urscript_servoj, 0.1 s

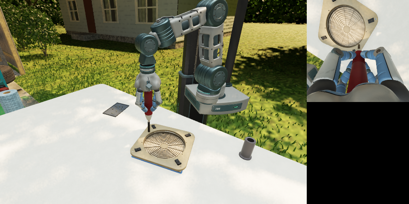R joints 38 38 3 114 2 64 63, 261 -409 172, -3 3 -100, -78 -63 0, 26, tips 0 -20 156, 24 0 156, 0 25 156, -22 0 157. Torso joints 521. Base. Camera 879 -498 523, -87 15 -47, 17 98 0
servoj([0.6607, 0.6589, 0.0610, 1.9856, 0.0411, 1.1237, 1.1013])
rq_move(213)
set_thumb([0.000, -0.020, 0.156])
set_index([0.024, 0.000, 0.156])
set_middle([0.000, 0.025, 0.156])
set_ring([-0.022, 0.000, 0.157])
set_torso([0.521])
set_base([0.000, 0.000, 0.0000])

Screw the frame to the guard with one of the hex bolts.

servoj([0.6617, 0.6607, 0.0563, 1.9881, 0.0416, 1.1256, 1.0982])
rq_move(237)
set_thumb([0.000, 0.001, 0.144])
set_index([-0.016, -0.003, 0.126])
set_middle([-0.001, -0.010, 0.134])
set_ring([0.016, -0.004, 0.131])
set_base([0.000, 0.000, -0.0001])
